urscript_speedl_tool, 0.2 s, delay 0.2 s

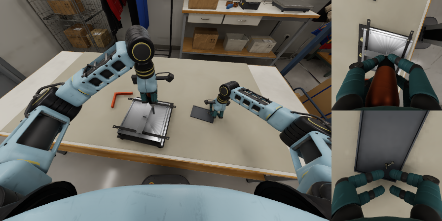R 312 609 399, 0 100 0, 4 0 100, 8, tips 19 -12 109, 19 12 109, -19 13 109, -19 -12 109. L -62 356 306, 2 100 5, 0 5 -100, 5, tips 22 9 128, 19 -11 129, -19 -2 129, -19 8 130. Base. Head 0 55. Camera 620, 0 82 57, 100 0 0

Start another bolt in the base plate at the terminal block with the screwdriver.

speedl(in_tool([0.005, -0.002, 0.026, 0.00, -0.09, 0.00]), a=5) # right
rq_move(237) # right
set_thumb([0.000, 0.000, 0.000]) # right
set_index([0.000, 0.000, 0.000]) # right
set_middle([0.000, 0.000, 0.000]) # right
set_ring([0.000, 0.000, 0.000]) # right
speedl(in_tool([0.000, 0.000, 0.000, 0.00, 0.00, 0.00]), a=5) # left
rq_move(255) # left
set_thumb([0.000, 0.000, 0.000]) # left
set_index([0.000, 0.000, 0.000]) # left
set_middle([0.000, 0.000, 0.000]) # left
set_ring([0.000, 0.000, 0.000]) # left
set_base([0.000, 0.000, 0.00])
set_head([0.00, 0.00])
